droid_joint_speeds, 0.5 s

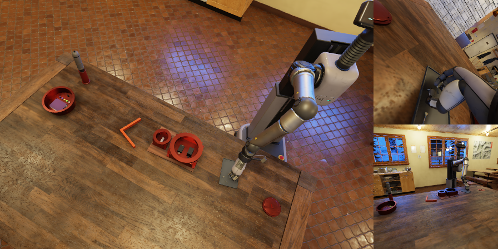R joints 109 8 -25 99 -20 29 39, 490 -364 15, 2 -1 -100, 89 -45 3, 5, tips 15 27 91, 15 52 92, 5 37 62, -8 34 55. Torso joints 772. Base. Camera 944 -670 1168, -52 1 -85, -14 99 10

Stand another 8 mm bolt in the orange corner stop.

[-0.07, 0.00, 0.01, -0.05, 0.03, 0.01, -0.01, 0.94, 0.000, 0.000, 0.000, 0.000, 0.000, 0.000, 0.000, 0.000, 0.000, 0.000, 0.000, 0.000, 0.000, 0.000, 0.000, 0.000]
